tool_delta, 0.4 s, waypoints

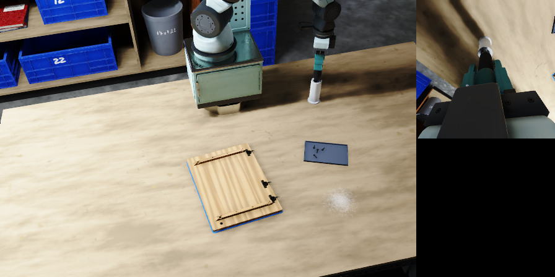R 342 994 1340, 0 100 0, -25 0 -97, 35. Camera 1173, -5 71 70, 100 6 0

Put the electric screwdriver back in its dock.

R500500509500500500465
